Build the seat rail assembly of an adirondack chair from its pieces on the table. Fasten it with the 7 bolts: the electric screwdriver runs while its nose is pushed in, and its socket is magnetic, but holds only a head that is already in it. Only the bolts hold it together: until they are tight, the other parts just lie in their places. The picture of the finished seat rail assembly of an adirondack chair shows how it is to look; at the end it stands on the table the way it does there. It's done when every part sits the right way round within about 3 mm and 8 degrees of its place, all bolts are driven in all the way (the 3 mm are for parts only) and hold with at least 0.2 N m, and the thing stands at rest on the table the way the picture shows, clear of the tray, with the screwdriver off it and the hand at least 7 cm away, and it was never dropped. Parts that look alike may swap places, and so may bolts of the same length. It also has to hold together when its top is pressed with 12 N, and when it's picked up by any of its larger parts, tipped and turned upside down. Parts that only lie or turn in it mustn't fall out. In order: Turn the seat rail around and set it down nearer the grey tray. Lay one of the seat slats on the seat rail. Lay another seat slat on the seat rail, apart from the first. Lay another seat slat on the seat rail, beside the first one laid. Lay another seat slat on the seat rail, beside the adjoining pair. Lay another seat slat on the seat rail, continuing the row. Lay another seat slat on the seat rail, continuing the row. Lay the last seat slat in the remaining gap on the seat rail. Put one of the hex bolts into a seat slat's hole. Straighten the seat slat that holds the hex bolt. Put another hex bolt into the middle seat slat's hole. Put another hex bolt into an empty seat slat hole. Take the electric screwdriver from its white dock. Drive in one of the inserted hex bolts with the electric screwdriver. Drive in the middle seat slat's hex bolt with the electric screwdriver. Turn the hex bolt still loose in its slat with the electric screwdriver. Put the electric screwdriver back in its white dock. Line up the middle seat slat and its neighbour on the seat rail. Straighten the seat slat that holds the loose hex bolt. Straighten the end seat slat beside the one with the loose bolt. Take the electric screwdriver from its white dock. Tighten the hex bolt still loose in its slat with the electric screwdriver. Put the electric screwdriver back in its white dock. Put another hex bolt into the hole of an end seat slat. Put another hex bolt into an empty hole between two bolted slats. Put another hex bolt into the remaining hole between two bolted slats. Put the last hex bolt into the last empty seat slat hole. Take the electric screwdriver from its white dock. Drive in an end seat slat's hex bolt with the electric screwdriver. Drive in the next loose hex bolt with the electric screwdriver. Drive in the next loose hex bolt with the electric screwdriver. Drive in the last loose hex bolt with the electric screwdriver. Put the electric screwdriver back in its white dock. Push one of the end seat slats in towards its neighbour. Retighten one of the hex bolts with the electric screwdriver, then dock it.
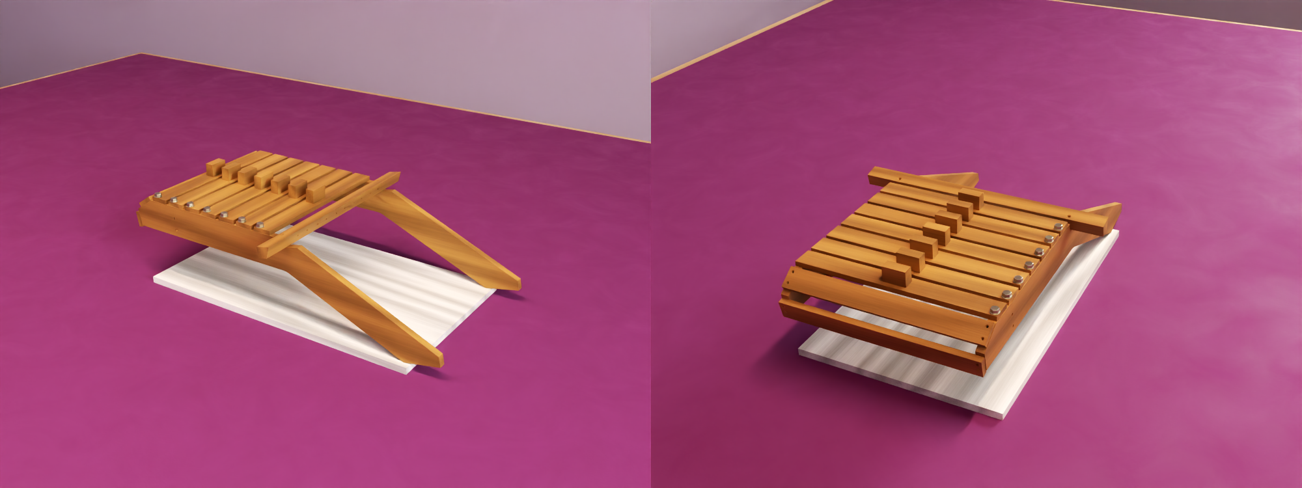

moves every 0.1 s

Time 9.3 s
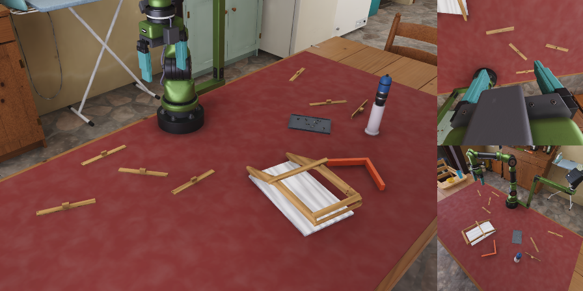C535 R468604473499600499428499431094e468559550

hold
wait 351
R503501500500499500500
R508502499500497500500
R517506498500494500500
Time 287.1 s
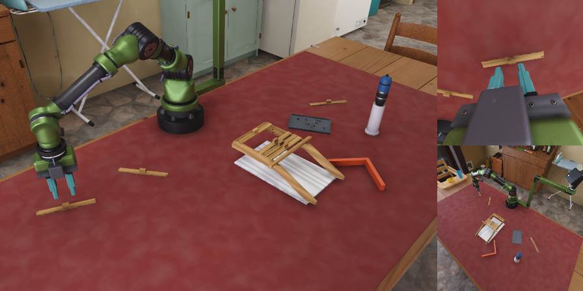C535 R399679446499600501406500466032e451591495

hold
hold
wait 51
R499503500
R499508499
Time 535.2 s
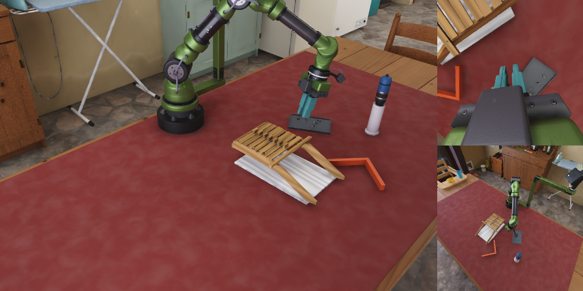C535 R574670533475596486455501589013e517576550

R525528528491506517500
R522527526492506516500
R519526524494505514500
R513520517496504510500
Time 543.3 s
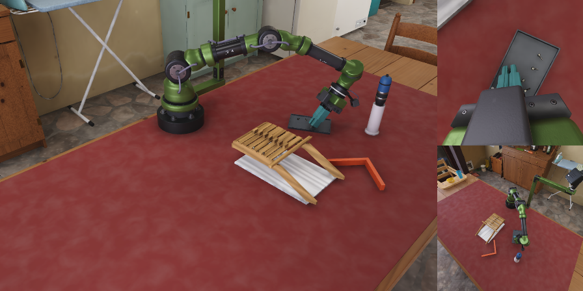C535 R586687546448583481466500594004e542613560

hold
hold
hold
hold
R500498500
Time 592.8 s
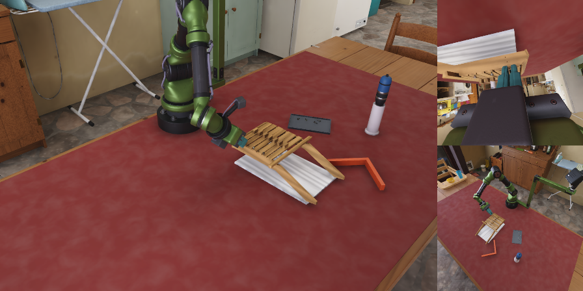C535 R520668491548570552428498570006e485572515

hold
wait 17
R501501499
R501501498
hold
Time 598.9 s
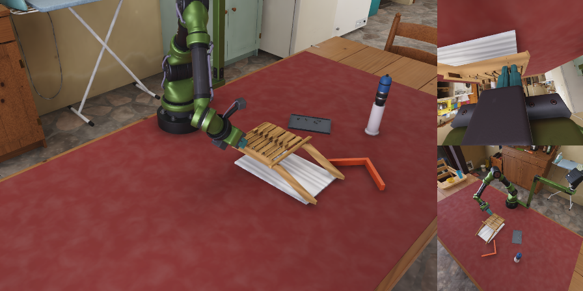C535 R520668491548570552428498570006e485573515

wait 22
R501500500
hold
hold
hold
hold
hold
hold
hold
hold
hold
hold
hold
hold
hold
hold
R499501500
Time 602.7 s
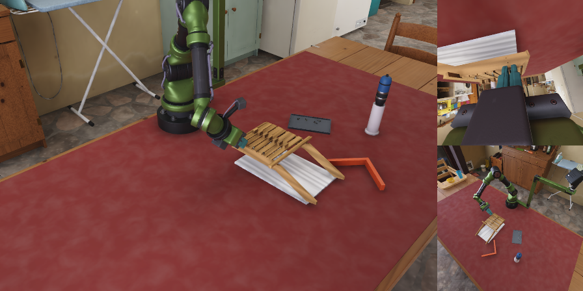C535 R520668491548570552428498570006e485573515

R499502500
hold
R500501500
hold
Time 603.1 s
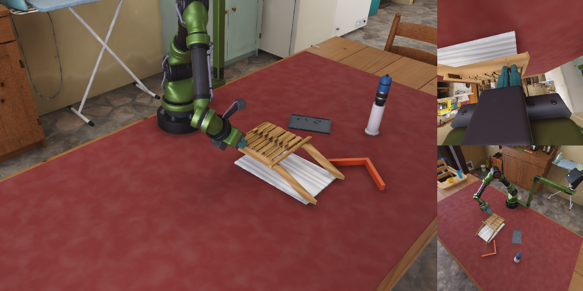C535 R520669491548570552428498570006e485573514

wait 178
R500500500500500500515
R500500500500500500504
hold
R499498500
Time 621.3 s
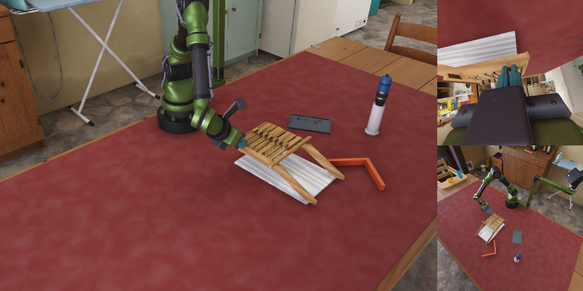C535 R520669491548570552428498570010e485573514

R498496499
R498493498
R500489498499498501500
R503484499498495502500
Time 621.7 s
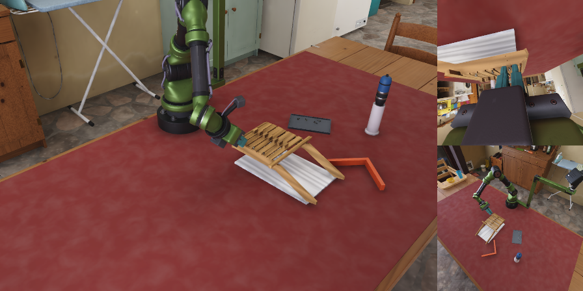C535 R519667490548571552428498569010e484572516

R510479504496491503500
R517475510494486505500
R524473514492482506540
R528471516490479506540
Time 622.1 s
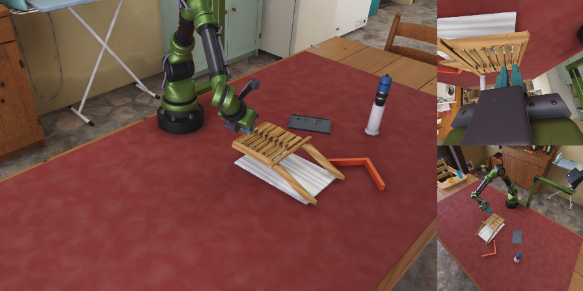C535 R526656494532578553416498554010e486568524

R532471517489477505540
R536473517489477504540
R538476517488477504540
R538477517488477503528
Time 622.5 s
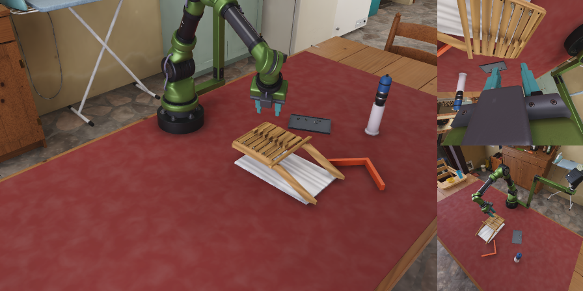C535 R541644501509588546403498523050e490566531

R539479517488477501500
R540481518488477500500
R541483519487477499500
R542483518487477498500
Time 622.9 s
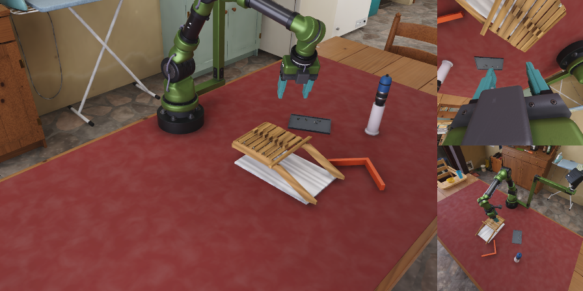C535 R556636507496595532400498494064e497568534

R543483517488477497500
R545483517489477495500
R545484518489477494500
R544486518489477494500
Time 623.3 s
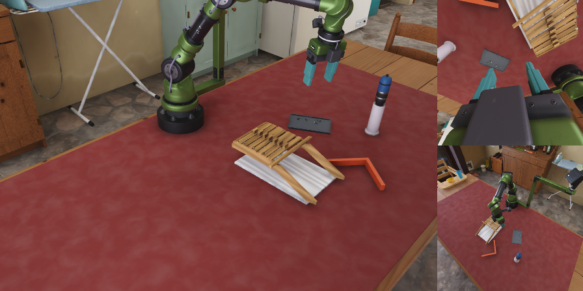C535 R577628515494599510410499457064e508572537

R544489518489477493500
R546492521490477492500
R548496523491477491500
R551499523492476490500
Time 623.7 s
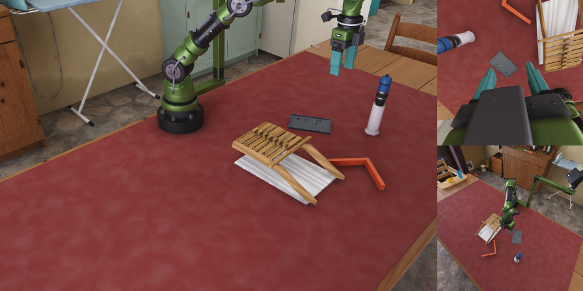C535 R597624524504600494430498429064e519579541

R552504522493476489500
R552509520493477488500
R550514519494477488500
R547519518495476487500
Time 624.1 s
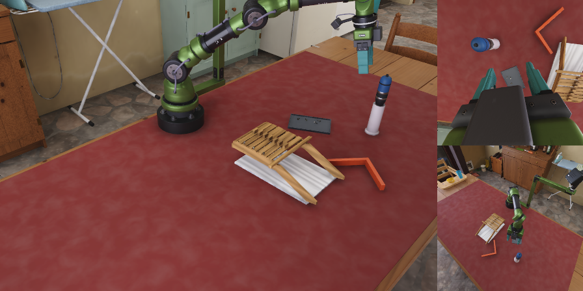C535 R616627532520597488454499411064e530590546

R541522517497478488500
R535523515498481489500
R526520511499485491500
R517515506500490494500
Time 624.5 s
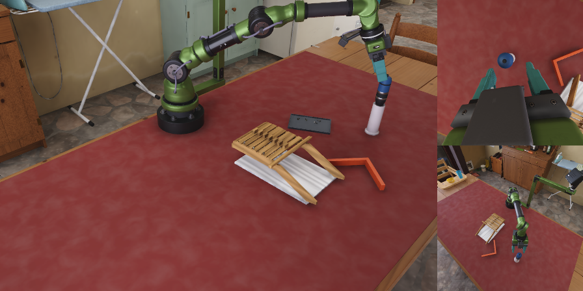C535 R633637540539592493485499401064e534596546

R509509502500494496500
hold
hold
hold
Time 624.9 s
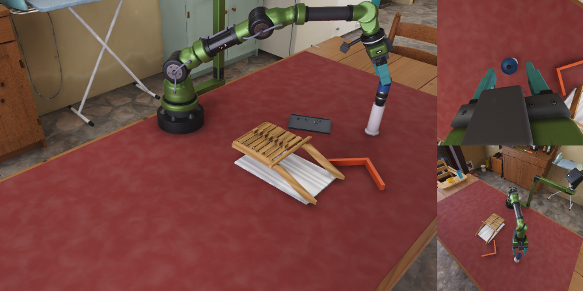C535 R635639541543590495491499400064e533596545

hold
hold
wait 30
R501503500
R502508500
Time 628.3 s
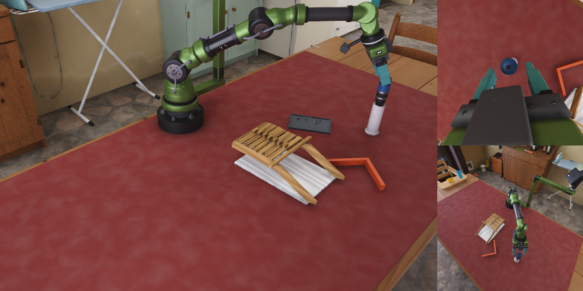C535 R635639540543590495491499400064e534596545

R504515501
R506520501
R507522501
R508520500
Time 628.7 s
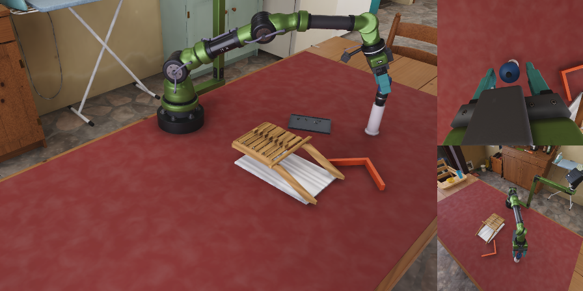C535 R638648541543590495491499400064e535599545

R508516500
R506513500
R503508500
R501503500
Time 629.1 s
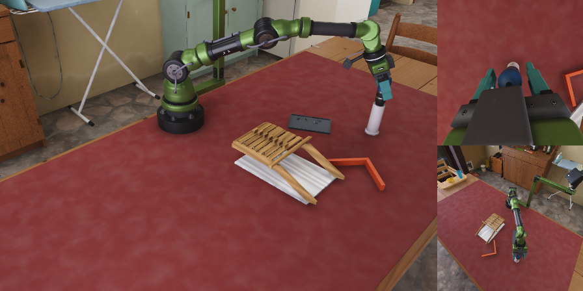C535 R640653541543590495491499400064e538604545

R500501500
R500500500500500500460
R500500500500500500460
R500500500500500500460
hold
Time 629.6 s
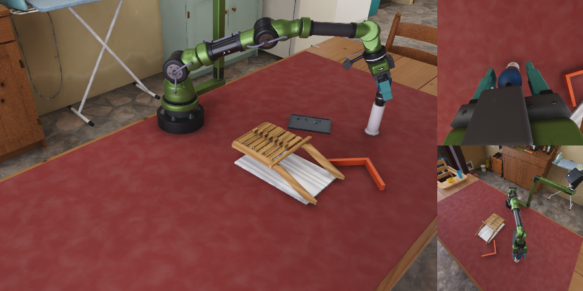C535 R640653541543590495491499400060e538604545

hold
R500500500500500500460
R500500500500500500460
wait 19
R500499500
R500497500
R500492501
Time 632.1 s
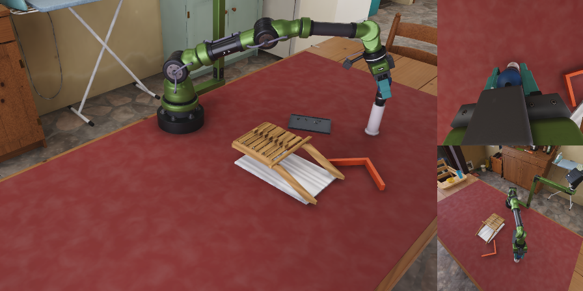C535 R640653540543590495491499400041e538604545

R499485501
R498477501500500498500
R496469500500500496500
R494464500500500494500
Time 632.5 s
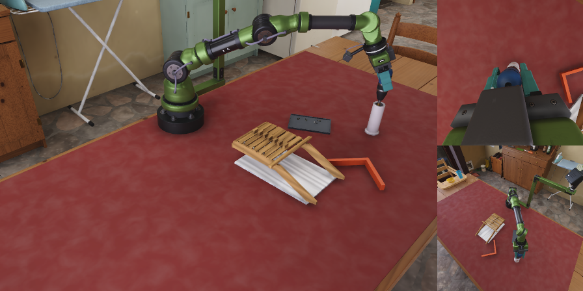C535 R640646541544590495491500400041e536600545

R491463501499500493500
R491463501499500493500
R491464500500500494500
R493469499500500495500
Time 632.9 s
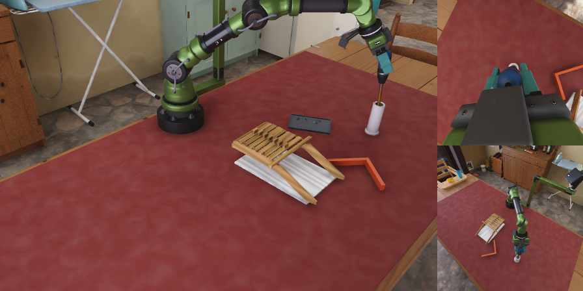C535 R636629541554584495491500400041e527587544

R496478498
R499487499500500499500
hold
hold
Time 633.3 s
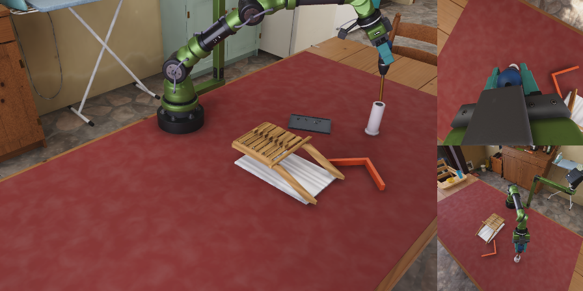C535 R635622541556583495491500400041e526585544

hold
hold
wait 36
R499499500
R496497498
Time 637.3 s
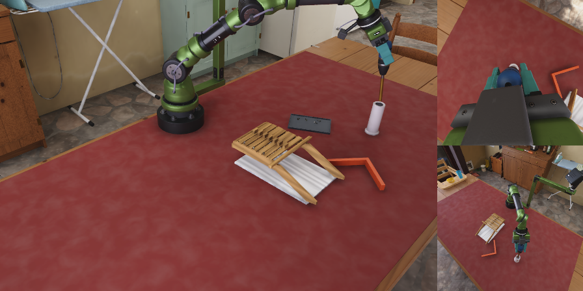C535 R634623541556583495491500400041e525585544

R492496495500501500500
R485494489500503500500
R477493484500505501500
R468491476500507501500e471477491
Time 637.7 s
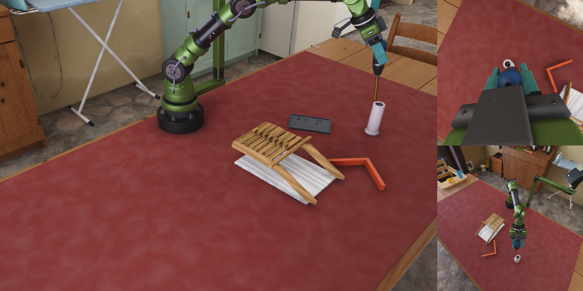C535 R627620535555583492485500401041e519579543

R462491471500508502500
R459492468500509502500
R458495469501509503500
R458496469501509503500
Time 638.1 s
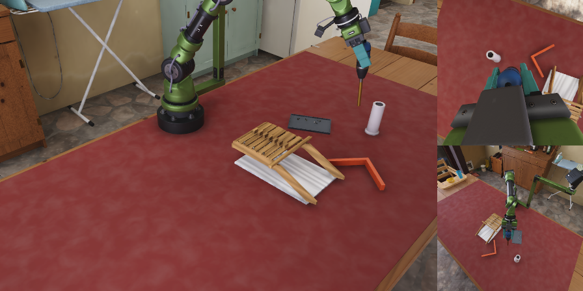C535 R609618522551585486473500404041e505569540

R458497468500508502500
R458498468500508502500
R457498469501509502500
R457499470501509502500
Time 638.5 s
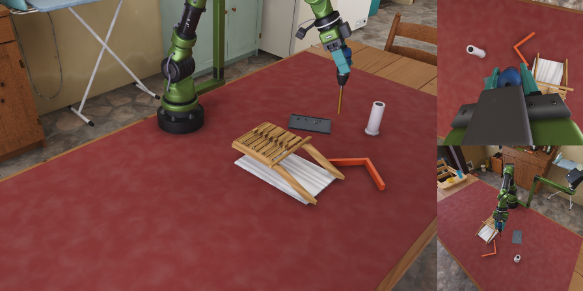C535 R593617511547586481463500407041e491563542

R458501469501509502500
R459503470501508503500
R458504472501508503500
R458505473501509502500
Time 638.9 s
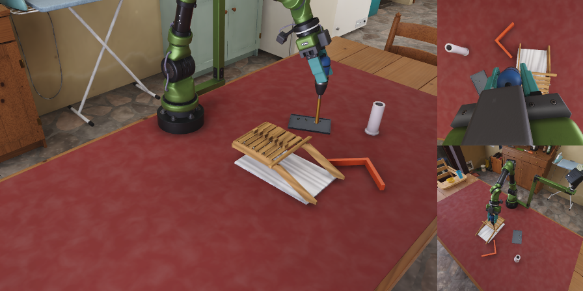C535 R573619497541588476450500413041e482560546

R458505471501509502500
R459506471501509502500
R459508472501509502500
R460510472501508502500
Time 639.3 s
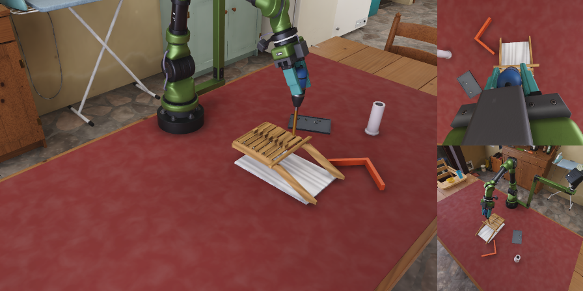C535 R555622484536589472439500421041e476559549

R461510472501508501500
R465511476501507501500
R471512482501506501500
R479511490500504501500
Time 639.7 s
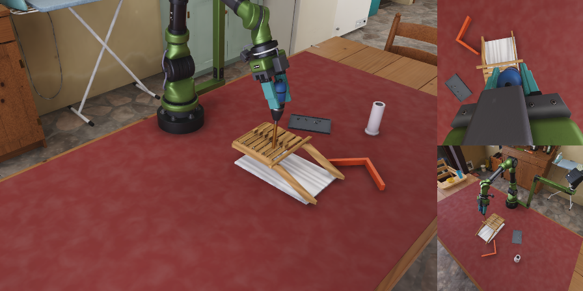C535 R541628475532590470432500427041e474559549

R487509496500502501500
R492506500
R496504501
R498502501
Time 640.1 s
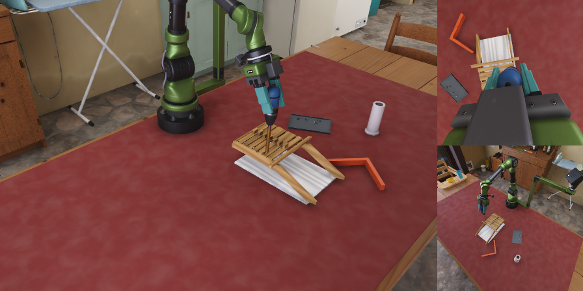C535 R538630475531590470431500428041e473559550

hold
hold
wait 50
R498499499501500499500
R496500499501500498500
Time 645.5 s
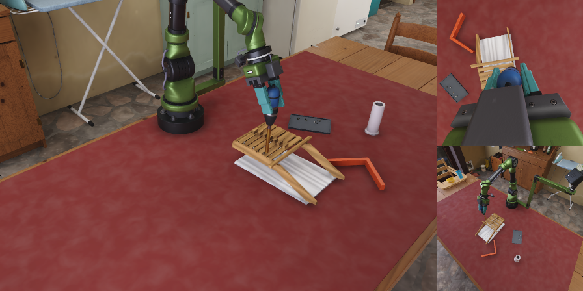C535 R538630475531590471431500428041e473559550

R493501499502501497500
R491501499503500497500
R491500498504500496500
R491500498503500496500
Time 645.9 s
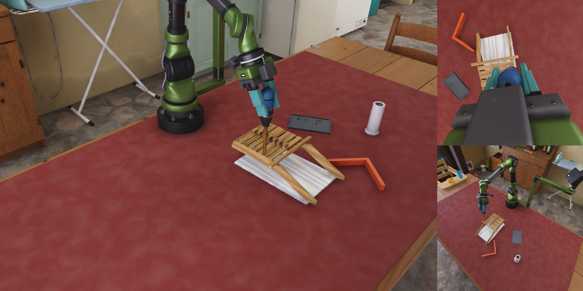C535 R535631474535590473431505428041e472559550

R493500499502500497500
R495500499501500498500
R498500499501500499500
hold
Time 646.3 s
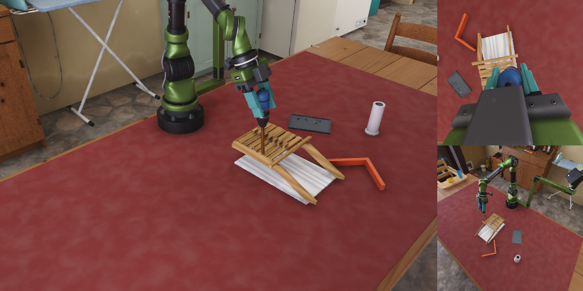C535 R533631474538589476431510428041e471559551

hold
hold
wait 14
R501498500
R502498500
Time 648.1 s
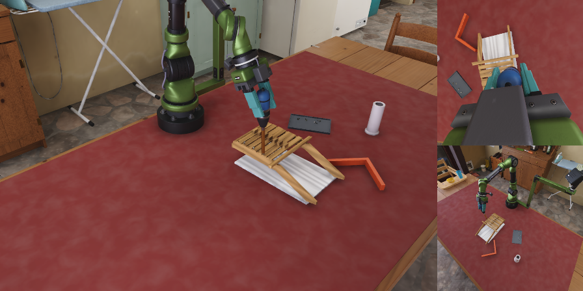C535 R533631474538589476431510428041e472559551

hold
hold
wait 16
R500500501
R500501501
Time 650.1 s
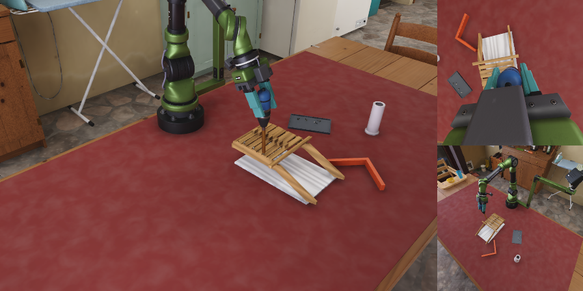C535 R533632474538589476431510428041e472559550

R500501500
R500501500
R500502500
hold
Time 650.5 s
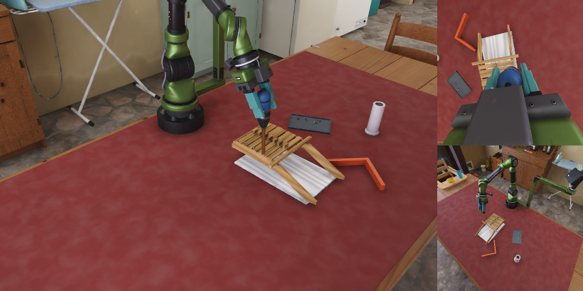C535 R533632474538589476431510428041e472559550

R500502500
R500503500
hold
R501502501
R502502502499500501500
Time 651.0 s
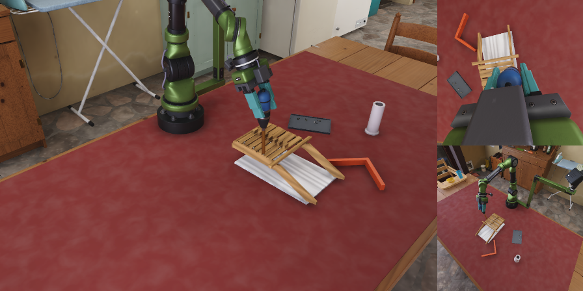C535 R533632474538589476431510428041e472559550

R504501503498500502500
R505501504497500503500
R506501504497500503500
R506501504497500503500
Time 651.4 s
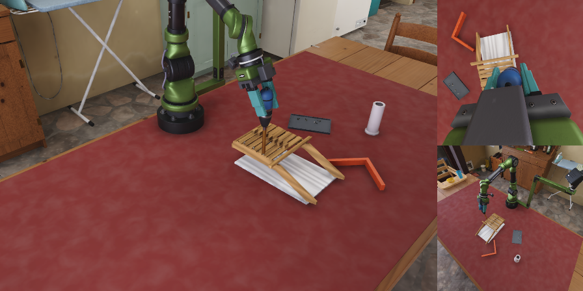C535 R535632475534590473431504428041e472559551

R506501503497500503500
R504501503498500502500
R503500502
R502500501499500501500
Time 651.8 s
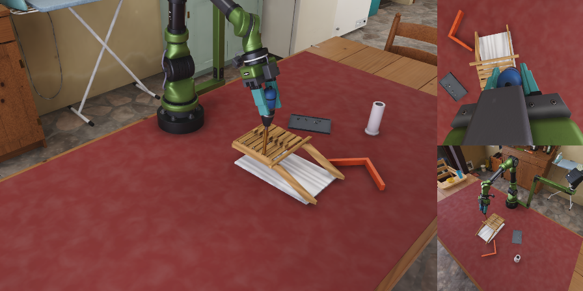C535 R537632476531590471431500428041e472559551

R501500500
hold
hold
hold
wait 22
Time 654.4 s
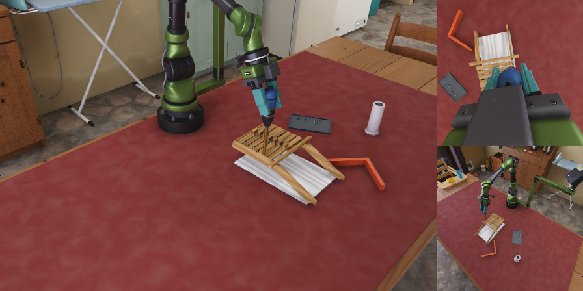C535 R537632476530591470431500428041e472559551

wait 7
R500501500
R500502501
R500503501
R500504501
hold
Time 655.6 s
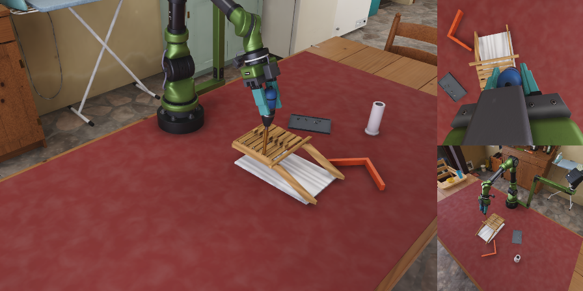C535 R537632477530590470431499428041e472559551

R501503500
R501504500
R500503500
R500501501
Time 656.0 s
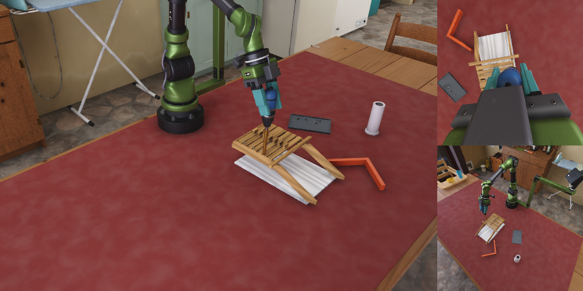C535 R537633477530591470431499428041e472559551

R500499500500500499500
hold
hold
hold
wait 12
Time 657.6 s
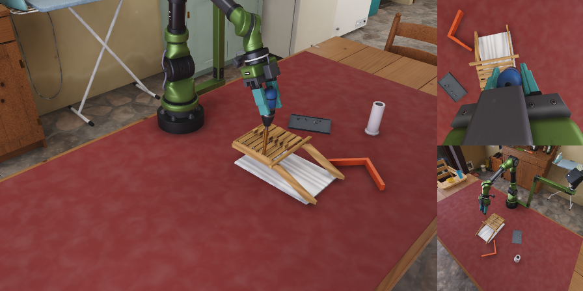C535 R537632477530590470431499428041e472559551

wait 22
R501502500
R501504500
R500504500
R500503500
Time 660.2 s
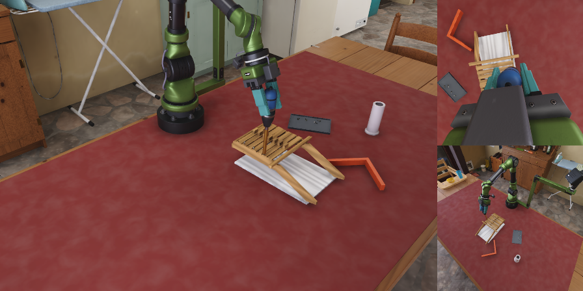C535 R537633477530590470431499428041e472559551

hold
R500503500
hold
R500503500
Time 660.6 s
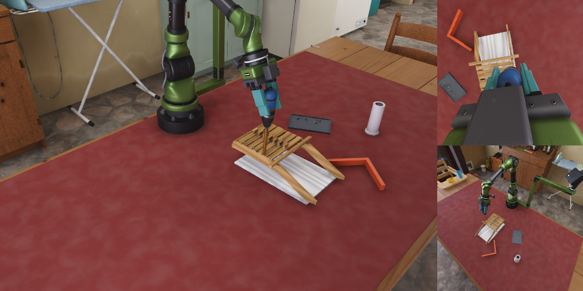C535 R537633477531590470431499428041e472559551

hold
R501503500
hold
hold
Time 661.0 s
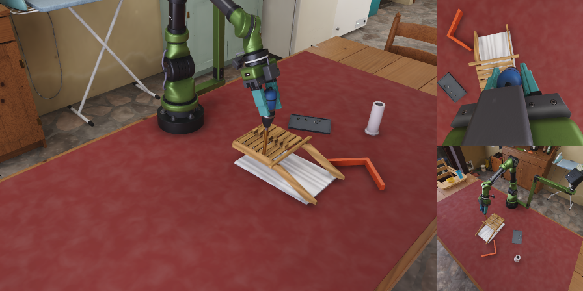C535 R537633477530590470431499428041e472559551

R500503500
hold
hold
hold
